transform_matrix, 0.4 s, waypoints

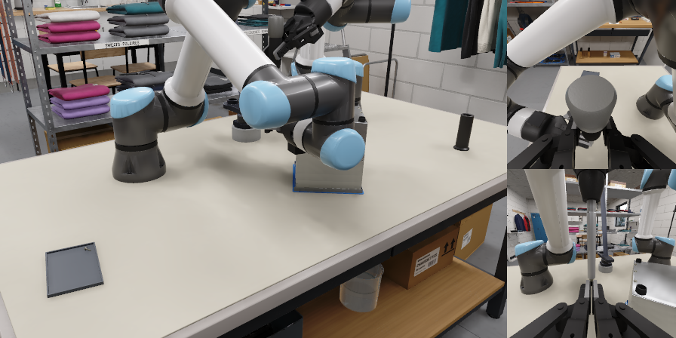R 435 -217 215, -97 25 -6, 25 97 0, 2. L 413 -205 369, 0 -82 -57, -100 0 0, 29. Camera 1220 -866 521, -74 54 -39, 59 81 0
right matrix: -0.061 0.253 -0.966 0.435 0.020 0.968 0.252 -0.217 0.998 -0.004 -0.064 0.215; gripper: 0.002
left matrix: -0.002 -1.000 0.001 0.413 -0.570 0.001 -0.822 -0.205 0.822 -0.002 -0.570 0.369; gripper: 0.029

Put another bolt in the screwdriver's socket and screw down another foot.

right matrix: -0.055 0.253 -0.966 0.435 0.018 0.967 0.252 -0.217 0.998 -0.003 -0.058 0.217; gripper: 0.000
left matrix: -0.001 -1.000 0.000 0.413 -0.572 0.000 -0.820 -0.206 0.820 -0.001 -0.572 0.364; gripper: 0.019
